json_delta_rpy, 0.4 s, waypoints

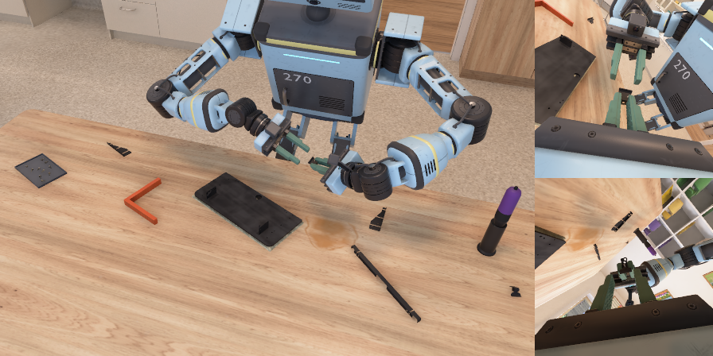R 444 47 169, 25 92 -31, -82 37 43, 35. L 456 99 157, -53 -77 -35, -82 37 43, 11. Base. Camera 1442 256 942, -73 -22 -65, -30 95 1

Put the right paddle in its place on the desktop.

{"right": {"position": {"x": 2.8, "y": 22.1, "z": -6.3}}, "left": {"grip": 0.00}, "base": {"forward": 0.1, "left": -0.1, "turn_left": 0.0}}
